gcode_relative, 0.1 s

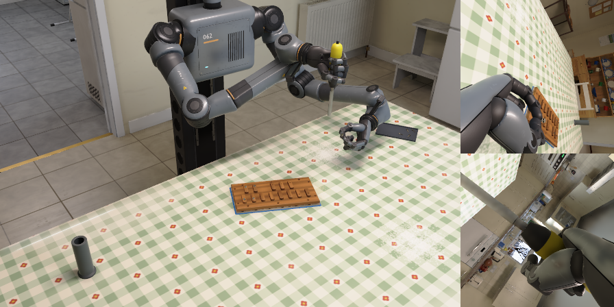R 635 90 385, 94 -35 -2, 35 94 -2, 0, tips 38 58 105, 24 36 71, 6 36 70, -12 32 64. L 575 178 121, -26 -96 11, -81 28 51, 0, tips 18 -41 107, 24 -52 108, 6 -44 68, -13 -41 61. Base. Camera 1553 -824 950, -72 43 -55, 52 86 -2

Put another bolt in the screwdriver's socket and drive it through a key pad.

T2 G91 G1 X1.6 Y-15.7 Z-1.9 A-1.9 B0.6 C-0.4 S0.0
